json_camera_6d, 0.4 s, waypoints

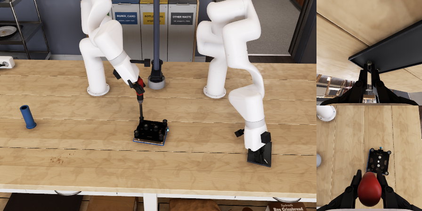R -82 -84 1223, 51 69 52, -4 62 -78, 34. L 422 210 1174, 23 91 34, 80 -38 47, 8. Camera 936, -1 -78 -63
{"right": {"position": [-0.082, -0.084, 1.223], "rotation": [0.858, -0.379, -0.347, -0.042, 0.620, -0.783], "gripper": 0.034}, "left": {"position": [0.422, 0.210, 1.174], "rotation": [-0.558, -0.166, 0.813, 0.797, -0.379, 0.470], "gripper": 0.008}}

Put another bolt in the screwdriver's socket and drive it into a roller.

{"right": {"position": [-0.082, -0.080, 1.228], "rotation": [0.859, -0.378, -0.346, -0.041, 0.622, -0.782], "gripper": 0.000}, "left": {"position": [0.422, 0.210, 1.175], "rotation": [-0.559, -0.205, 0.803, 0.802, -0.379, 0.462], "gripper": 0.009}}
